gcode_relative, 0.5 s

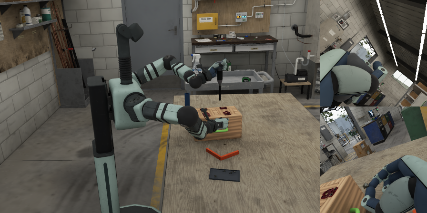R 535 -135 209, 34 92 -22, 94 -34 0, 0, tips 15 34 90, 16 45 91, 5 38 53, -8 36 47. L 592 -95 506, 76 -57 30, -52 -82 -24, 0, tips 33 -54 86, 17 -30 65, 5 -27 61, -7 -25 56. Base. Camera -135 -1635 892, 20 92 -34, 97 -23 -5

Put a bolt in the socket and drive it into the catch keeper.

T1 G91 G1 X6.0 Y24.8 Z-0.8 A7.6 B-2.8 C6.9 S0.0
T2 M100 (ring) -1.1 -0.1 0.1
